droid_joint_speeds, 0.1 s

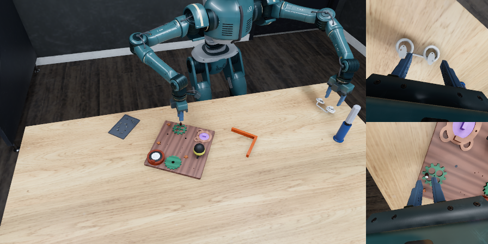R joints 67 83 -80 105 -95 78 -61, 384 -442 82, 1 2 -100, 99 -13 0, 21. L joints 95 37 -119 58 -72 70 -67, 585 338 77, 0 0 -100, 99 11 0, 64. Torso joints 354. Base. Camera 1289 -814 1044, -64 27 -72, 40 92 -1

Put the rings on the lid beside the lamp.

[0.00, 0.00, 0.00, 0.00, 0.00, 0.00, 0.00, 0.81, -0.05, -0.07, 0.02, -0.13, 0.02, 0.01, -0.06, 0.42, 0.000, 0.000, 0.000, 0.00]
